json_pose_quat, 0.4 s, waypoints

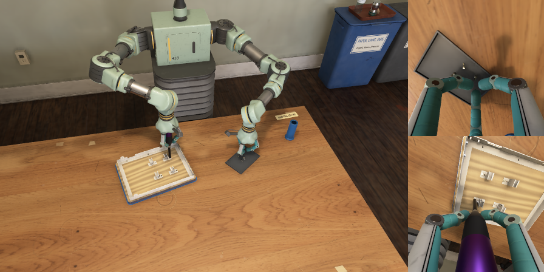R 522 -142 130, 1 -3 -100, -3 -100 3, 24, tips 0 -22 144, 17 8 144, -17 8 144. L 553 213 25, 0 -1 -100, -96 -28 0, 12, tips 0 14 133, 12 -7 133, -12 -7 133. Base. Camera 1464 -190 1165, -67 15 -73, 20 98 2
{"right": {"position": [0.522, -0.142, 0.130], "rotation": [0.014, 1.000, -0.016, 0.004], "gripper": 0.024, "thumb": [0.000, -0.022, 0.144], "index": [0.017, 0.008, 0.144], "middle": [-0.017, 0.008, 0.144]}, "left": {"position": [0.553, 0.213, 0.025], "rotation": [0.003, 0.801, -0.598, 0.002], "gripper": 0.012, "thumb": [0.000, 0.014, 0.133], "index": [0.012, -0.007, 0.133], "middle": [-0.012, -0.007, 0.133]}, "base": [0.000, 0.000, 0.000]}

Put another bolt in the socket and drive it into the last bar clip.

{"right": {"position": [0.520, -0.142, 0.167], "rotation": [0.013, 1.000, -0.017, 0.006], "gripper": 0.009, "thumb": [0.002, 0.003, 0.130], "index": [-0.014, -0.013, 0.117], "middle": [0.005, -0.005, 0.128]}, "left": {"position": [0.554, 0.215, 0.016], "rotation": [-0.001, 0.801, -0.598, 0.001], "middle": [-0.012, -0.007, 0.132]}, "base": [0.000, 0.000, -0.001]}
